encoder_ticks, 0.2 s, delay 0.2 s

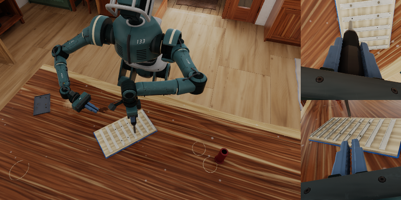R joints 31 58 -53 104 -37 41 -92, 431 -109 83, 17 97 -18, 99 -17 1, 5. L joints 99 35 -87 96 -82 97 2, 470 136 192, 0 0 -100, -86 -50 0, 28. Torso joints 306. Base. Camera 978 407 1072, -57 -20 -80, -32 95 -1
2402,2702,1447,3229,1632,2512,1005,5,3170,2445,1055,3144,1115,3148,2074,28,306,0,0,2048

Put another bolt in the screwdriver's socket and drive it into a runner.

2402,2703,1447,3229,1633,2512,1005,8,3159,2435,1049,3149,1106,3136,2087,0,306,0,0,2048
